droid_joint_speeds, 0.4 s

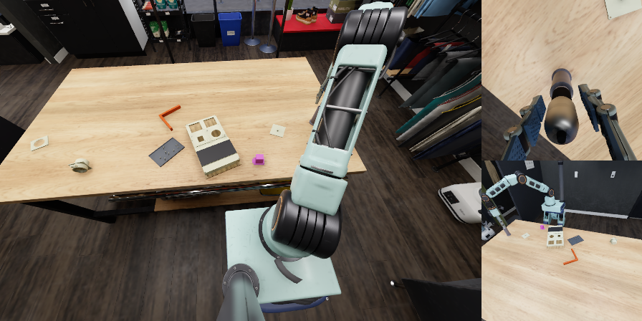R joints 24 52 -15 60 12 70 -9, 577 -332 908, 0 0 -100, 49 87 0, 54. Torso joints 309. Base. Camera -14 129 1428, 50 -5 -87, -9 -100 0

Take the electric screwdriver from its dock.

[0.00, 0.05, 0.01, 0.04, 0.01, -0.09, -0.01, 0.61, 0.000, 0.000, 0.000, 0.000]
